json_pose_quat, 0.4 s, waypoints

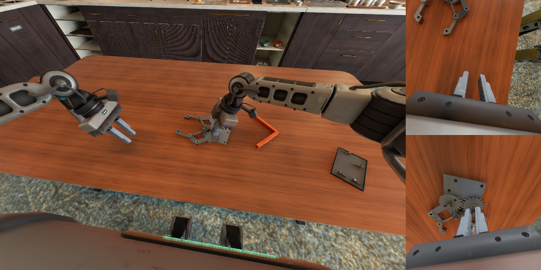R 463 9 816, -7 30 -95, -97 -23 0, 10. L 360 302 863, 0 -43 -90, -100 0 0, 24. Base. Head 8 52. Camera 114 10 1232, 61 8 -79, 14 -99 0
{"right": {"position": [0.463, 0.009, 0.816], "rotation": [0.097, -0.776, 0.612, 0.120], "gripper": 0.010}, "left": {"position": [0.360, 0.302, 0.863], "rotation": [0.154, 0.690, -0.690, 0.155], "gripper": 0.024}, "base": [0.000, 0.000, 0.000], "head": [0.138, 0.908]}

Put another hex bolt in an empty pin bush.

{"right": {"position": [0.462, 0.011, 0.813], "gripper": 0.000}, "head": [0.138, 0.907]}
